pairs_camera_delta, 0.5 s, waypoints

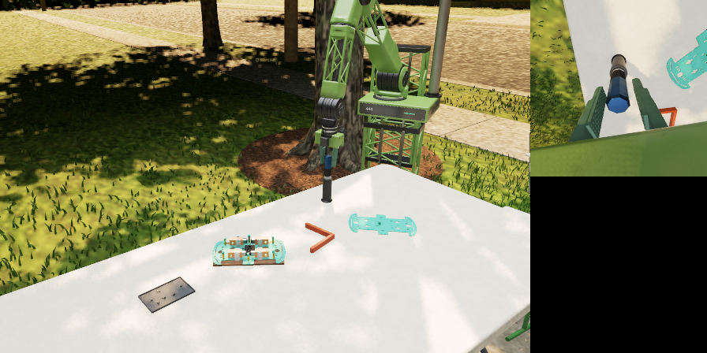R 263 -51 1833, 2 91 41, 78 24 -58, 44. Base. Camera 1641, -2 -91 -41

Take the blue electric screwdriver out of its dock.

position x=+0 y=+24 z=+11 rotation rx=+0.0 ry=-0.1 rz=+0.0 grip=+1 | base forward=+0 left=+0 turn_left=+0.0
